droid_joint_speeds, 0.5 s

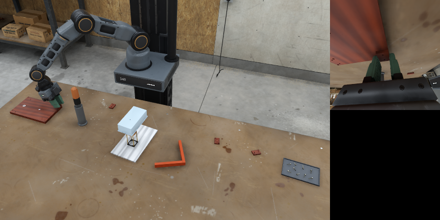R joints 42 55 80 19 62 39, 463 -293 32, 1 38 -93, -100 4 0, 23. Torso joints 460. Base. Camera 1387 611 979, -72 -24 -65, -32 95 0

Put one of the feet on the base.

[0.00, 0.00, 0.00, 0.00, 0.00, 0.00, 0.64, 0.000, 0.000, 0.000, 0.000]
